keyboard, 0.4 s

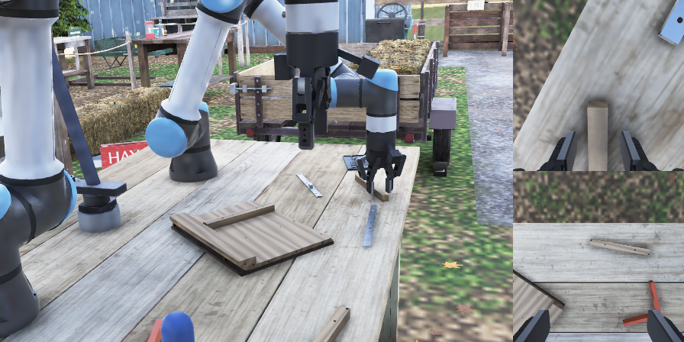R 76 203 831, 0 100 0, -32 0 -95, 85. L 300 490 1409, 0 100 0, -98 0 -21, 42. Camera 524, -1 30 96, 100 5 0

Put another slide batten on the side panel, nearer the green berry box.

L> f4
